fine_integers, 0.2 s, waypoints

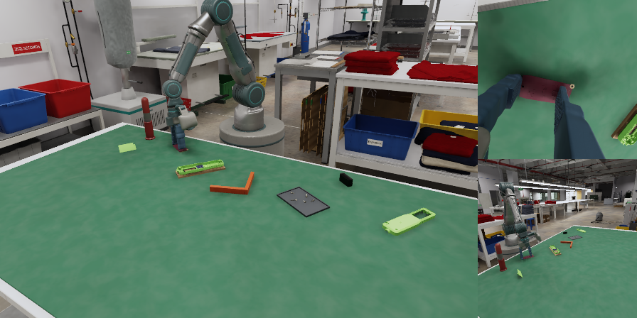R 420 -123 19, 8 15 -99, 48 86 17, 60. Base. Camera 1442 803 588, -77 -47 -43, -52 86 -2
41971,-12252,1885,7750,29879,2548,6017,0,0,0

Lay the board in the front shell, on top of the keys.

41995,-12253,3151,7736,29858,2547,5739,3,0,0
